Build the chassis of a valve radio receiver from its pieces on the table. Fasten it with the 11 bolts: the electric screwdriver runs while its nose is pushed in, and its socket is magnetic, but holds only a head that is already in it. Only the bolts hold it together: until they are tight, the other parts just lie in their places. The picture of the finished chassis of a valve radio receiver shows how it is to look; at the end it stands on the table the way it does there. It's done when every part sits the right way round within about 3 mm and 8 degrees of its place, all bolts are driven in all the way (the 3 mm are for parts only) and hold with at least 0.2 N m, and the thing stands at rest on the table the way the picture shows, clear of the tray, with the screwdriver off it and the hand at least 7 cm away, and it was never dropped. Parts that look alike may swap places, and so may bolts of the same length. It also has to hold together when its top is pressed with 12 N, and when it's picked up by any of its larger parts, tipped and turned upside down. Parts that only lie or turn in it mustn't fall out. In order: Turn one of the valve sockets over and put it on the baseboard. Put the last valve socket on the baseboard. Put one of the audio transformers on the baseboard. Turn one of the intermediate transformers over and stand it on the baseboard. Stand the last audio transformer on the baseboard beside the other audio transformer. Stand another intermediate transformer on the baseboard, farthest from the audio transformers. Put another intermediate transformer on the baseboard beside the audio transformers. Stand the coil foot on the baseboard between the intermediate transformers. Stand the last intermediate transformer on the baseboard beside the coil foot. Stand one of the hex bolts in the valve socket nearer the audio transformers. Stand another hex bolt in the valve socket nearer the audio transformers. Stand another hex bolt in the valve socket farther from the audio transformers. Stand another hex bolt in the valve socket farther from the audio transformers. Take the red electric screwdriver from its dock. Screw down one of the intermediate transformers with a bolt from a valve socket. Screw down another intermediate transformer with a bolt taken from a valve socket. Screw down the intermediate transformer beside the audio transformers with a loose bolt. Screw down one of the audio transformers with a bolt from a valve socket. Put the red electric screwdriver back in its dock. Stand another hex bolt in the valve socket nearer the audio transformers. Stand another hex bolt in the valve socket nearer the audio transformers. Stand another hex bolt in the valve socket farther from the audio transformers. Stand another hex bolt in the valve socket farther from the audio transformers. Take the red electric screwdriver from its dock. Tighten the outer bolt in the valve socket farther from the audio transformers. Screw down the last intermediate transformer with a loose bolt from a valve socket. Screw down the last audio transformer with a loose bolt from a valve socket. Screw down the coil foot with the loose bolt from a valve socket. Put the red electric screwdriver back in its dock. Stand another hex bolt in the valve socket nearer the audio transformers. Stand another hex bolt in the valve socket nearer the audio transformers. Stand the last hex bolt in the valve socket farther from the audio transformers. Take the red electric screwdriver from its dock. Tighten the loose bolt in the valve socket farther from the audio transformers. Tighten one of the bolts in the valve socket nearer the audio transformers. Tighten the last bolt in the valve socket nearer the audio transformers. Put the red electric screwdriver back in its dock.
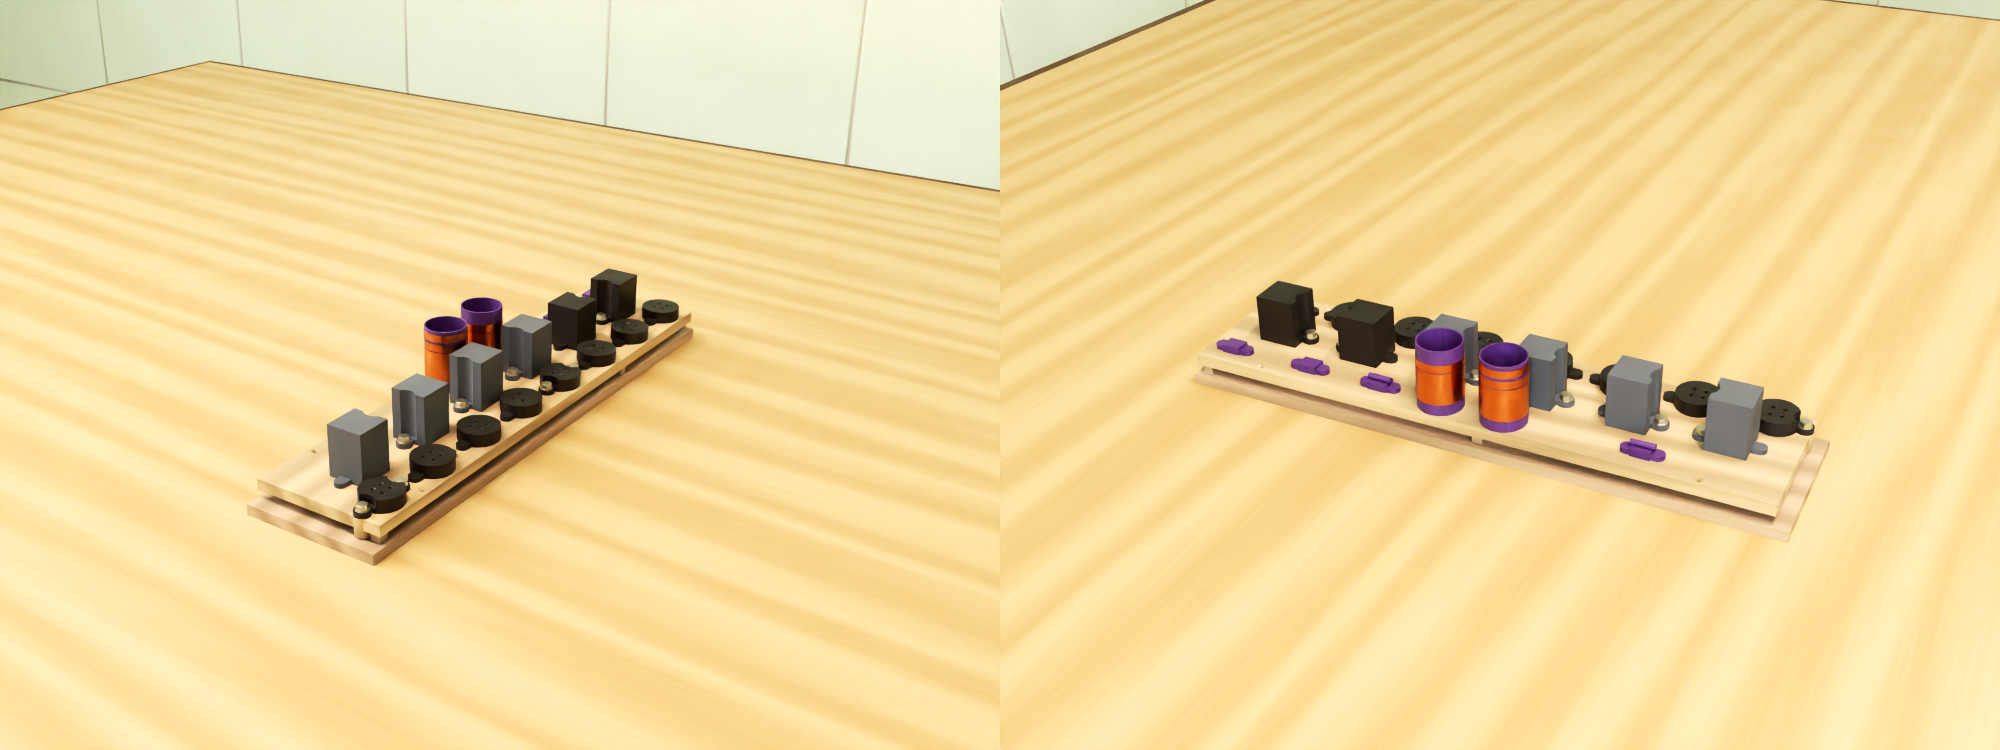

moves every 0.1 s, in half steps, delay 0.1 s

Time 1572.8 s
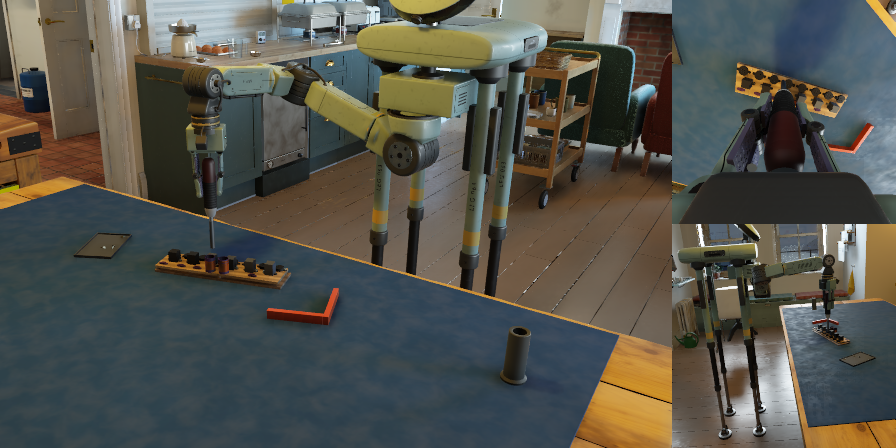C522 R429629619501600499600499503030e477580694

R500508494
R500510492
R500508492
R500508494
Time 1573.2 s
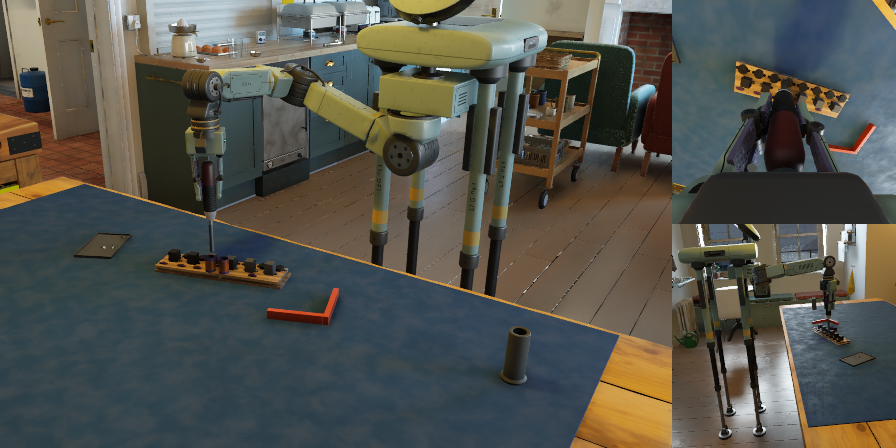C522 R429631618501600499600499503030e477581694

R501508498
R501508498
R499506498
R500506500
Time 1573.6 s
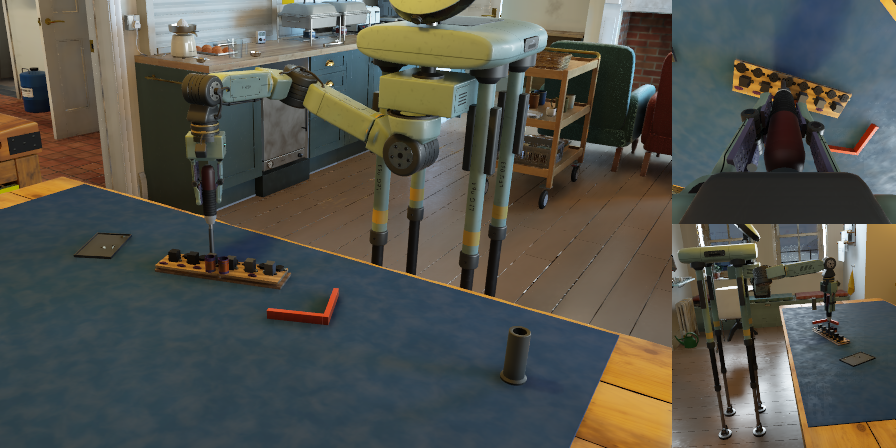C522 R429633617501600499600499503030e476582693

R500504500
R500502500
R500500500
R500500500
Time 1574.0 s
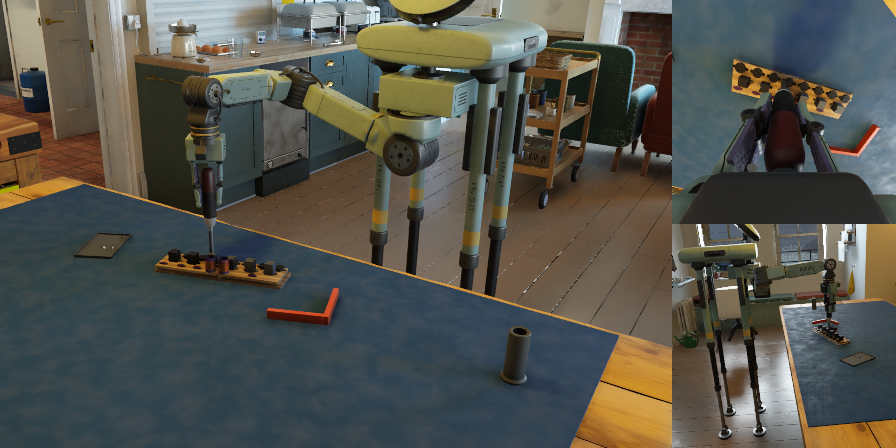C522 R429634617501600499600499503030e476583693

R500500500500488500500
R500500500500474500500
R501502502500466500500
R501502502500464500500
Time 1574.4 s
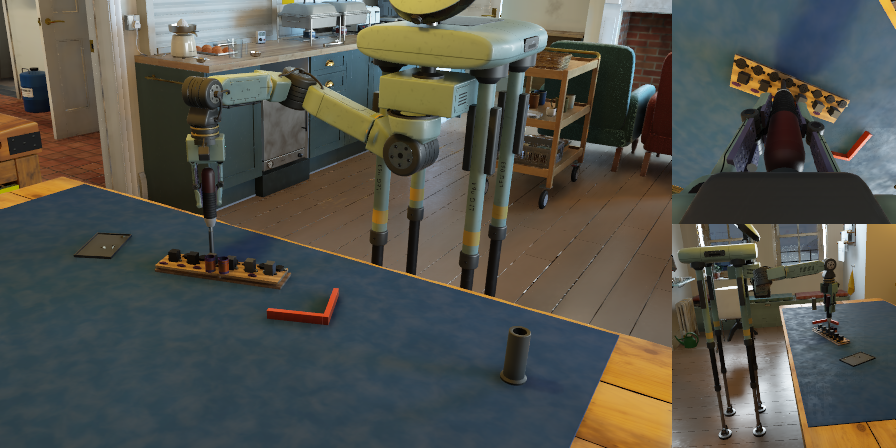C522 R429634617501600500599499516030e475583693

R501500502500466500500
R500498500500466500500
R500498500500466500500
R499498498500466500500
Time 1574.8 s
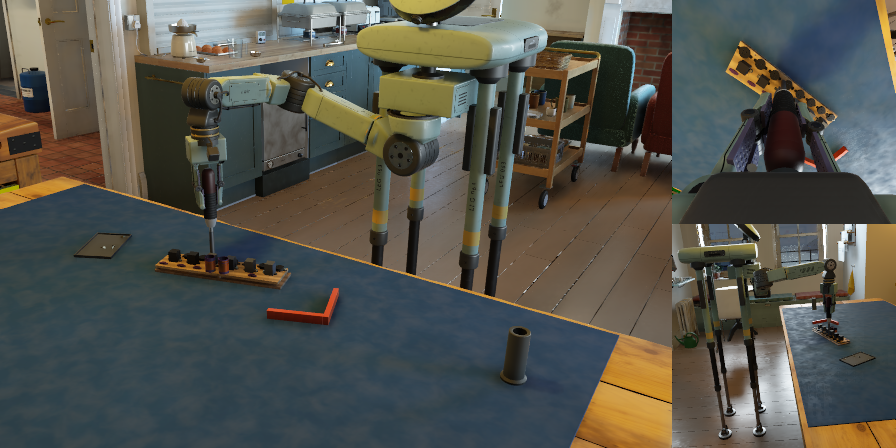C522 R429635617502600500591498541030e475586693

R499498498498466501500
R500498500498466501500
R500498500499466502500
R500500500501466502500
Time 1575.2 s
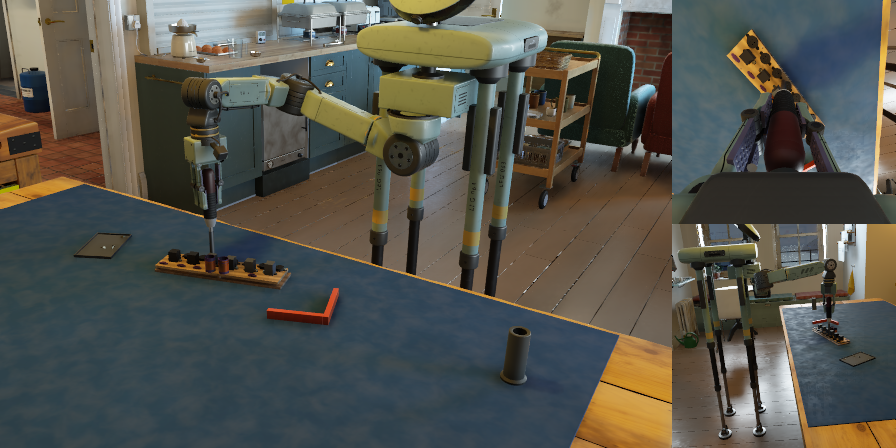C522 R429635617502600500578498563030e474587693

R500500500500466500500
R499500498500466500500
R501498498500466500500
R501498498498466501500
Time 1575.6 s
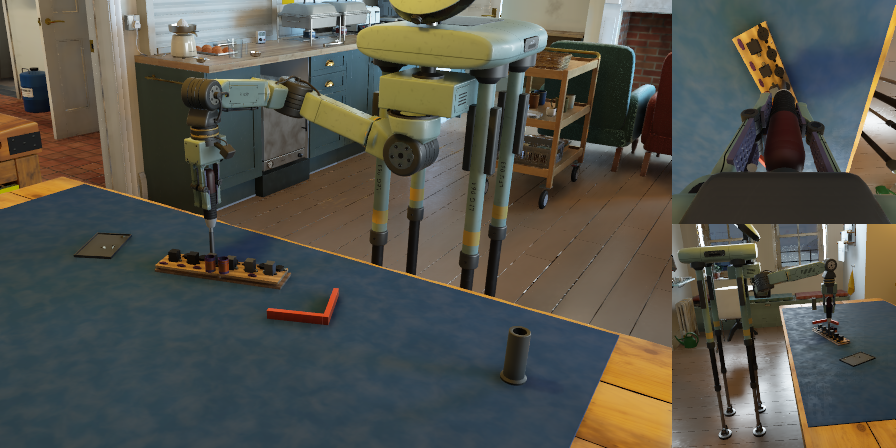C522 R429635617502600501558498581030e473589693

R502498499498466501500
R502498501498466501500
R501498502498466501500
R500500500500468500500
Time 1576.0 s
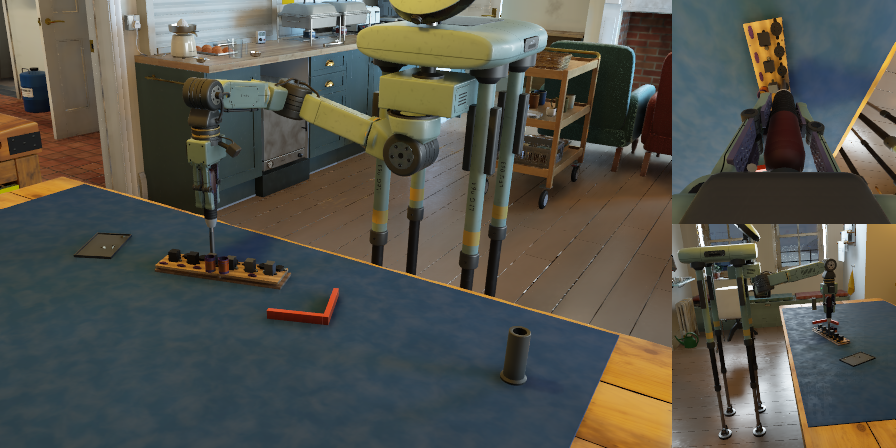C522 R429635617501600501535499593030e473591693

R500500500500478500500
hold
R500498500
hold
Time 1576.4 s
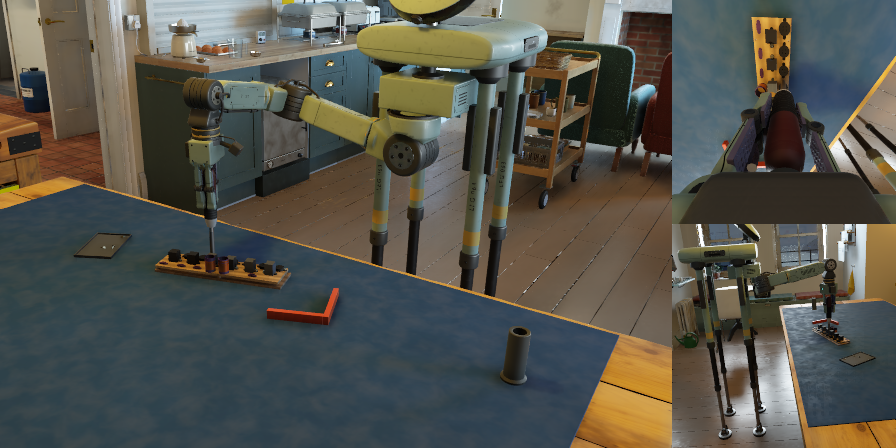C522 R429635617501600501523498597030e473592693

hold
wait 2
R500496500
hold
hold
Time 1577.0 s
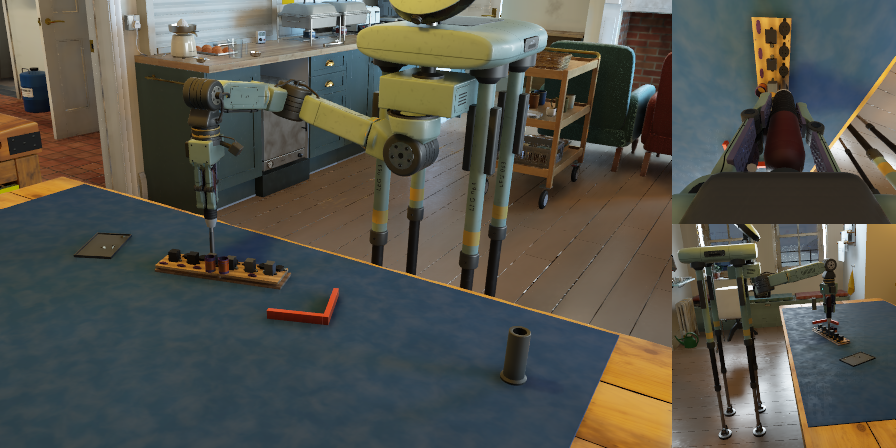C522 R429635617501600501523498597030e473592693

R500496500
hold
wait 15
R501496502
R502492501
